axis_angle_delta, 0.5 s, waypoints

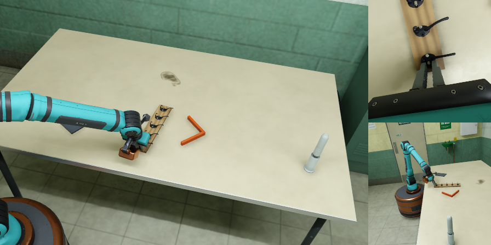R 649 -296 27, 33 10 -94, 29 -96 0, 12. Base. Camera -94 -1009 1199, 59 39 -71, 60 -80 5

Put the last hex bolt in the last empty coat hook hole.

position: -0.3 -0.1 0.9; rotation: -0.74 -0.67 0.01 0.1
base: 0.0 0.0 0.0
